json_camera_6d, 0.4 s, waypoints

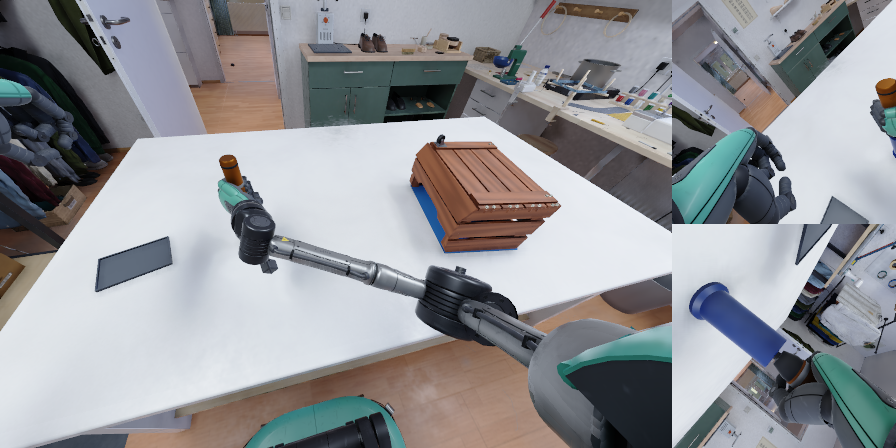R -192 -92 537, 19 -63 75, -98 -6 19, 0, tips 34 65 102, 20 39 66, 5 38 66, -10 34 62, -22 32 59. L -417 -106 343, -4 54 84, -4 84 -54, 1, tips 17 -35 107, 18 -59 108, 7 -43 74, -10 -40 66, -21 -39 59. Base. Head -14 37. Camera 1244, 4 -68 -74
{"right": {"position": [-0.192, -0.092, 0.537], "rotation": [0.078, 0.772, 0.631, -0.980, -0.059, 0.193], "gripper": 0.000, "thumb": [0.034, 0.065, 0.102], "index": [0.020, 0.039, 0.066], "middle": [0.005, 0.038, 0.066], "ring": [-0.010, 0.034, 0.062], "little": [-0.022, 0.032, 0.059]}, "left": {"position": [-0.417, -0.106, 0.343], "rotation": [0.999, 0.050, 0.011, -0.036, 0.843, -0.536], "gripper": 0.001, "thumb": [0.017, -0.035, 0.107], "index": [0.018, -0.059, 0.108], "middle": [0.007, -0.043, 0.074], "ring": [-0.010, -0.040, 0.066], "little": [-0.021, -0.039, 0.059]}, "base": [0.000, 0.000, 0.000], "head": [-0.240, 0.652]}

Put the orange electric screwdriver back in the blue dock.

{"right": {"position": [-0.192, -0.089, 0.540], "rotation": [0.081, 0.779, 0.622, -0.977, -0.060, 0.203], "gripper": 0.000, "thumb": [0.034, 0.065, 0.102], "index": [0.021, 0.046, 0.057], "middle": [0.005, 0.047, 0.058], "ring": [-0.011, 0.044, 0.054], "little": [-0.023, 0.041, 0.048]}, "left": {"position": [-0.417, -0.106, 0.342], "rotation": [0.999, 0.046, 0.008, -0.035, 0.844, -0.535], "gripper": 0.001, "thumb": [0.017, -0.035, 0.107], "index": [0.018, -0.059, 0.108], "middle": [0.007, -0.043, 0.074], "ring": [-0.010, -0.040, 0.066], "little": [-0.021, -0.039, 0.059]}, "base": [0.000, 0.000, 0.000], "head": [-0.239, 0.651]}
